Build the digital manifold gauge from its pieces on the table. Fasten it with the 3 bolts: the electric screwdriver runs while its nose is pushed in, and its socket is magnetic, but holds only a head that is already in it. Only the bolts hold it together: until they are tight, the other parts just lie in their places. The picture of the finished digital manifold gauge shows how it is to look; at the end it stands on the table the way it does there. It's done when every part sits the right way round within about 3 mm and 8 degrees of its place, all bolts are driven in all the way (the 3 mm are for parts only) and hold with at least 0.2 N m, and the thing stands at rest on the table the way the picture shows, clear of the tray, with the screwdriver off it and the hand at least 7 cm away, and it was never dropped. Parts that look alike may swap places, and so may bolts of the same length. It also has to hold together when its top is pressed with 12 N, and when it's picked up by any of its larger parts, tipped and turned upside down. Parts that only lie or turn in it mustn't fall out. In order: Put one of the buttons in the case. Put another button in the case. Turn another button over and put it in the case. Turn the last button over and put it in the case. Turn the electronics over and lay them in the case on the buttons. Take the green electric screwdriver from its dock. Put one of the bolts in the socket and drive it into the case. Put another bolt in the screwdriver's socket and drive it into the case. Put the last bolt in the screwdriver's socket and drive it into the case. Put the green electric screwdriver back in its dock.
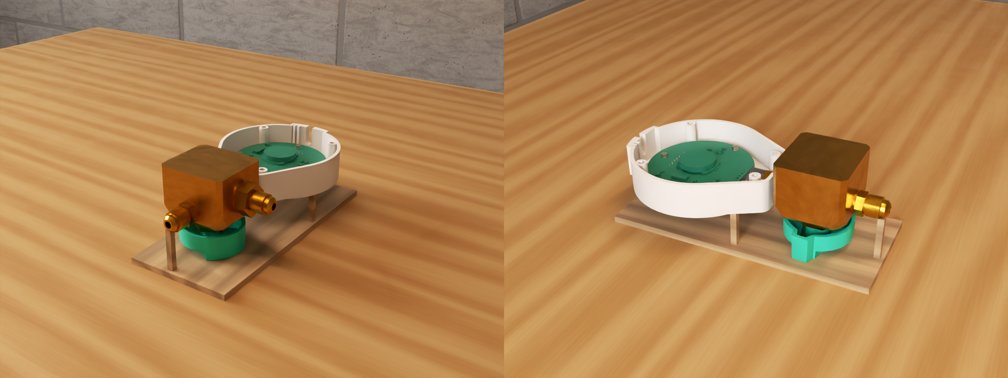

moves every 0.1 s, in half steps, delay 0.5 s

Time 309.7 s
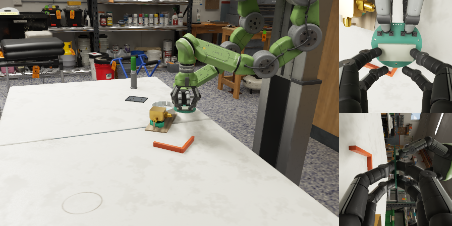C521 R519610576502500400500400500000t518494646i518506646m482507646r482494646e577562642 L519605560500600501600500501049t518532647i518468647m482480644r482520644e594557552

Lt500492498i500512497
Lm500501499r500499499
Lt500490498i500514497m500503499r500497499
Li500515496m500504499r500496499
Lt500489497i500516496
hold
Lt500491498i500514497m500499500r500501500
Li500512498m500497501r500503501
Lt500493499i500511498m500496501r500504501
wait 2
Lt500492498i500512497m500500499r500499500
Lt500491498i500513497m500501500
Li500514497m500502500r500498500
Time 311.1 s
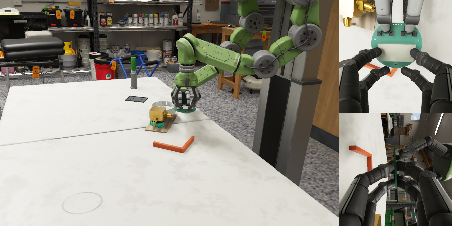C521 R519610576502500400500400500000t518494646i518506646m482507646r482494646e577562642 L519605560500600501600500501049t518532646i518468646m482482644r482518643e594557552

Lm500502500
Li500513497m500501500
Lt500492498i500512497m500499500r500502500
Lt500493499i500510498m500497501r500503501
Lt500494499i500509498m500496501r500504501
Li500510497m500498500r500502500
Lt500493499i500511498
Lt500492498i500512497m500502499r500498499
Lt500490498i500514497m500504499r500496499
Lt500490497i500515496m500504499r500495499
Lr500497499
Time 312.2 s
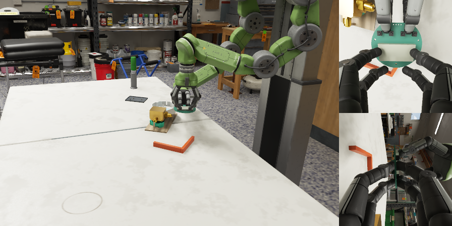C521 R519610576502500400500400500000t518494646i518506646m482507646r482494646e577562642 L519605560500600501600500501049t518532647i518468646m482478645r482522645e594557552

Lt500491498i500514497m500501500r500499500
Li500513497m500499500r500502500
Lm500498501r500502501
Lt500492499i500512498r500503501
Lt500492498i500512497r500501500
hold
Lm500499500r500501500
Lr500500501
Lt500491498i500513497m500501499r500499500
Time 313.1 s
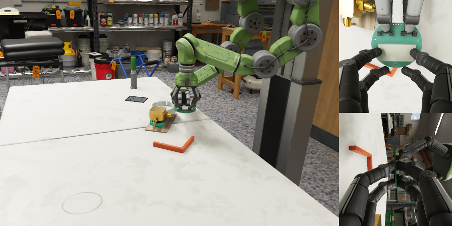C521 R519610576502500400500400500000t518494646i518506646m482507646r482494646e577562642 L519605560500600501600500501049t518532647i518468646m482480644r482520644e594557552

Lt500490498i500515497m500503499r500497499
hold
Lm500501500
Lt500493499i500511498m500497501r500503501
Lt500501500i500501500m500487503r500513503
Lt500507500i500493500m500479503r500521503
Ri500468479 Lt500509500i500491500m500481502r500519502
Li500491500
Lt500503500
Li500498500
Lt500501500i500498500m500498500r500502500
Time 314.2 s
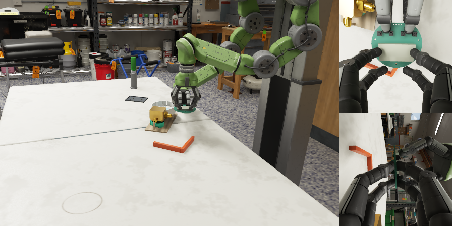C521 R519611576502500400500400500000t518494646i518506646m482507646r482494646e577562642 L519605560500600501600500501049t518533646i518468647m482475646r482525645e594557552

L502496500i500499500
L502494500t500498500i500502500m500502500r500498500
Rm500473484 L502484500t500492500i500508500m500508500r500492500
L502470500t500488500i500512500m500512500r500488500
L502460500t500497500i500505500m500505500r500495500
L502458500t500491498i500514497m500514497r500486497
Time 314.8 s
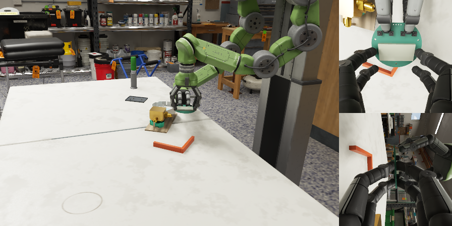C521 R519611576502500400500400500000t518494646i518506646m482507646r482494646e577562642 L519605560500600501600500501067t518541646i518459647m482459647r482541647e594557552

L502464500t500484496i500523494m500523494r500477494
L502472500t500481495i500525492m500525492r500475492
L502484500t500503502i500494502m500494502r500506502
Lr500515505
hold
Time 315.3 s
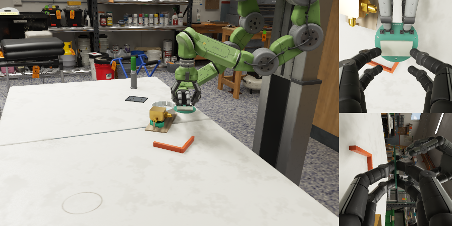C521 R519611576502500400500400500000t518494646i518506646m482507646r482494646e577562642 L519598561500600501600500500050t518533647i518467647m482468647r482532647e593555552

hold
hold
R502498500500502498500
R502498498501502486500
R502500498500500467500
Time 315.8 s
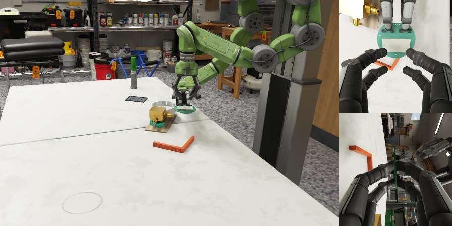C521 R519611576502500400500400500000t518494646i518506646m482507646r482494646e577562642 L519594561500600501600500500036t518527646i518475646m482475646r482525646e593552552

R502498500502500447500e486488499
R502498500502500431500 Le500504500
R502498500503500415500
R502500498504500403500
R502498498502500399500
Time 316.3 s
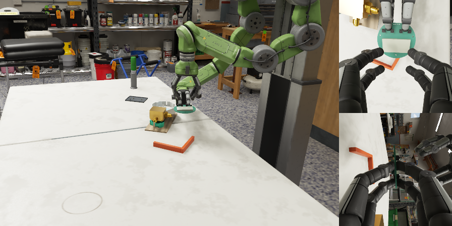C521 R519611576501500400492400500000t518494646i518506646m482507646r482494646e578562642 L519594561500600501600500501041t518529647i518471646m482471646r482529647e593552552

R502498498503500397500e480482498
R502498500503498395500
R502498500505498397500
R502500500505500397500e496496499
R502500498505500397500
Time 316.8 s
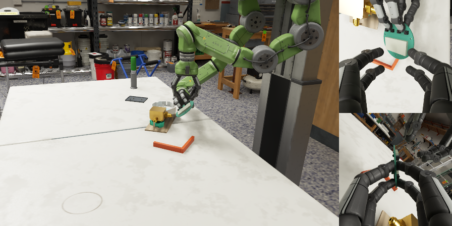C521 R519611575501500400427432499000t518494646i518506646m482507646r482494646e575559642 L519594561500600501600500501042t518529647i518471646m482471646r482529647e592552552

R502500500503500395500e500500500
R502498500503500395500e502504500
R502498500505500397500
R502498500504500399500e502502500
R502500500503500407500
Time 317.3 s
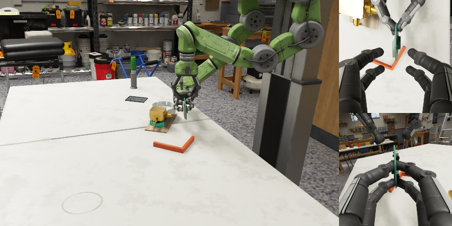C521 R519611575502500400402520498000t518494646i518506646m482507646r482494646e572555641 L519594561500600501600500501042t518529647i518471646m482471646r482529647e593552552

R502500500503500419500
R502496500503500440500e498498500
R502498500502500458500e506506501
R502498498500500476500
R502498498
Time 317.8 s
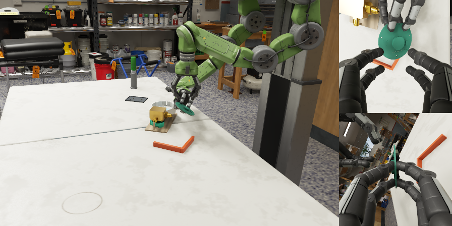C521 R519611575502500400459591499000t518494646i518506646m482507646r482494646e572555641 L519594561500600501600500501042t518529647i518471646m482471646r482529647e592552552

hold
hold
hold
hold
hold
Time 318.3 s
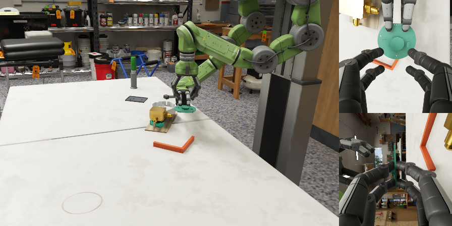C521 R519611575502500400501600500000t518494646i518506646m482507646r482494646e572556641 L519594561500600501600500501042t518529647i518471646m482471646r482529647e592553552

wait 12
L502500500
L504510501498500502500
L506522499
L506528499
L504528499
L504528499498500502500
L506528499
L506526501
L504520501
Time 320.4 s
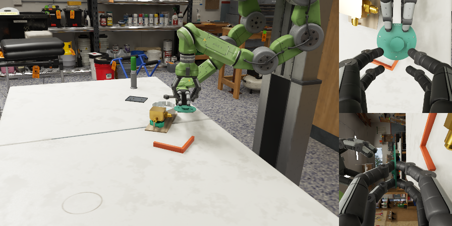C521 R519611575502500400500600500000t518494646i518506646m482507646r482494646e572556641 L519595561500600500600500500042t518529647i518471646m482471646r482529647e593554552

L502510498
hold
hold
hold
hold
